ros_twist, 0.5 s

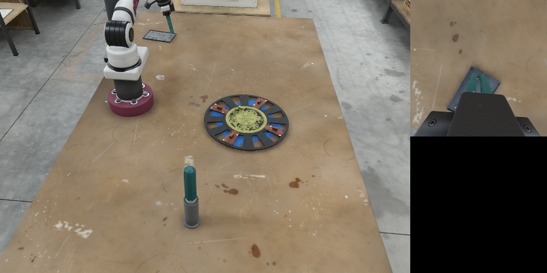R 62 563 796, 18 5 -98, 25 -97 0, 8. Camera 385 -996 1563, -7 72 -69, 100 10 0

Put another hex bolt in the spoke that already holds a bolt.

twist: {linear: {x: -0.029, y: -0.005, z: -0.029}, angular: {x: -0.02, y: 0.02, z: -0.02}}
gripper: {position: 0.009}
